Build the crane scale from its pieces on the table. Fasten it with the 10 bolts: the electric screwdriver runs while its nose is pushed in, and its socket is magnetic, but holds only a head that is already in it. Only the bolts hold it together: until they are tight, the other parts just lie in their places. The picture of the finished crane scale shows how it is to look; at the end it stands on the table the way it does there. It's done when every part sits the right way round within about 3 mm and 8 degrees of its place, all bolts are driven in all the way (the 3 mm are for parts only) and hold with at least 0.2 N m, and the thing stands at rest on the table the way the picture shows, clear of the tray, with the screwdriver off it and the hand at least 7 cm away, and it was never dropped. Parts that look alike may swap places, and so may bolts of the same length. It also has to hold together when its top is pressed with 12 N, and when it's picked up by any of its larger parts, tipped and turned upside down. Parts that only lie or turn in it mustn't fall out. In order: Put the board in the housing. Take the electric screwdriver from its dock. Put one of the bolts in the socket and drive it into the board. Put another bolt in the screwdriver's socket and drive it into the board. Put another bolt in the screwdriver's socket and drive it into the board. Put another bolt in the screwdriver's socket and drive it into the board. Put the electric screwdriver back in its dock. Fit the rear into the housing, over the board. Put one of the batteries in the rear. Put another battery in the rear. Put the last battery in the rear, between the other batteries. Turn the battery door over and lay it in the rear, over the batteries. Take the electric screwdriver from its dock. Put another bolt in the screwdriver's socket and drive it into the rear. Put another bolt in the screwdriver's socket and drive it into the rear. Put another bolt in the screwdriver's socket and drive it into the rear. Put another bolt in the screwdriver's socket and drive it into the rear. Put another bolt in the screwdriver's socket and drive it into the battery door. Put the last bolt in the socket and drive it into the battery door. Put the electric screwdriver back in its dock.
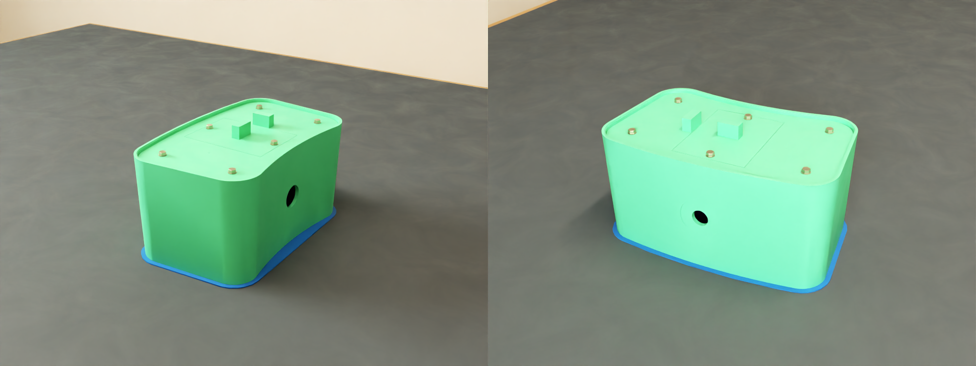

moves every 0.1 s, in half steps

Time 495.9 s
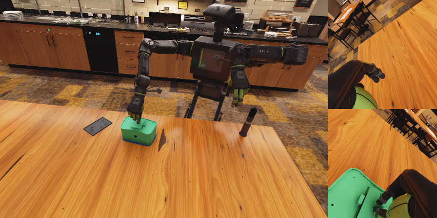C536 R472650433496600496472495404000t516536624i517553626m507545563r490543556l478541551e479576531 L586601422500600500495500600079t515500625i524407626m507406625r490460566l479461559e663555453

R499512502
R500506500
R502506501
R503506502
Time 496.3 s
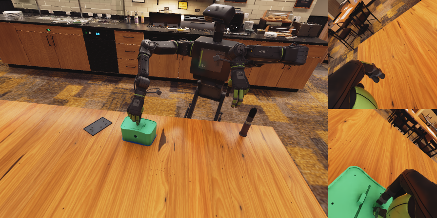C536 R471651433496600496472495404000t516536624i517553626m507545563r490543556l478541551e479578530 L586601422500600500495500600079t515500625i524407626m507406625r490460566l479461559e663556453

R501496503
R501496503
hold
hold
